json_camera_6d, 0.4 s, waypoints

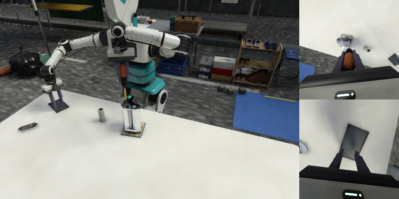R -647 25 1447, 2 82 58, 55 -49 67, 46. L -136 -106 1077, 2 82 58, -100 6 -6, 29. Base. Camera 887, -2 -82 -58
{"right": {"position": [-0.647, 0.025, 1.447], "rotation": [-0.833, -0.306, 0.460, 0.552, -0.490, 0.674], "gripper": 0.046}, "left": {"position": [-0.136, -0.106, 1.077], "rotation": [0.088, 0.572, -0.816, -0.996, 0.064, -0.063], "gripper": 0.029}, "base": [0.000, 0.000, 0.000]}

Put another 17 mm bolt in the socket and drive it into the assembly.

{"right": {"position": [-0.647, 0.025, 1.447], "rotation": [-0.833, -0.305, 0.460, 0.552, -0.490, 0.674], "gripper": 0.046}, "left": {"position": [-0.135, -0.103, 1.080], "rotation": [0.088, 0.572, -0.816, -0.996, 0.064, -0.063], "gripper": 0.019}, "base": [0.000, 0.000, 0.000]}
